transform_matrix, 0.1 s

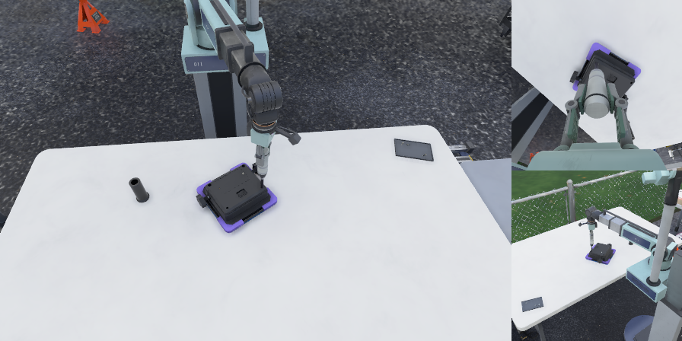R 662 145 238, 1 0 -100, 88 -47 1, 33. Base. Camera 1258 71 949, -61 5 -79, 9 100 0
matrix: 0.473 0.881 0.005 0.662 0.881 -0.473 -0.004 0.145 -0.001 0.007 -1.000 0.238; gripper: 0.033
base: 0.000 0.000 0.000

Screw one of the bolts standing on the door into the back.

matrix: 0.473 0.881 0.005 0.662 0.881 -0.473 -0.007 0.145 -0.003 0.008 -1.000 0.239; gripper: 0.024
